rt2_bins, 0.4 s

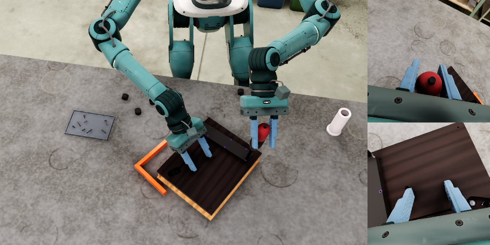R 651 -136 826, 48 39 -78, 63 -78 0, 56. L 710 10 1008, 76 -5 -65, -2 -100 5, 34. Base. Camera 1154 -239 1830, -54 6 -84, 10 100 0

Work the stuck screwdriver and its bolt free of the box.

0 128 128 128 128 128 128 125 126 129 128 125 127 128 231 128 128 128
